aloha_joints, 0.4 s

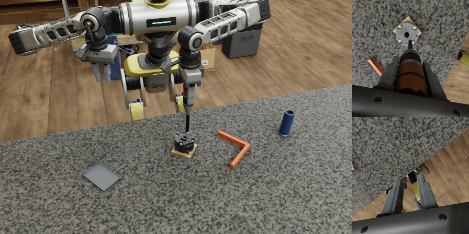R joints 89 66 -63 129 107 -110 91, 313 -251 268, 0 0 -100, -42 -91 0, 24. L joints 111 15 -102 89 -70 84 -21, 441 19 235, 1 0 -100, -100 3 -1, 38. Torso joints 370. Base. Camera 1242 -236 842, -74 20 -64, 25 97 1
[1.937, 0.267, -1.784, 1.546, -1.220, 1.468, -0.375, 0.34, 1.557, 1.160, -1.101, 2.250, 1.871, -1.923, 1.580, 0.22, 0.370, 0.000, 0.000, 0.000]

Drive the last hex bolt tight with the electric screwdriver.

[1.938, 0.291, -1.784, 1.590, -1.218, 1.465, -0.356, 0.25, 1.556, 1.160, -1.101, 2.251, 1.870, -1.922, 1.581, 0.22, 0.370, 0.000, 0.000, 0.000]
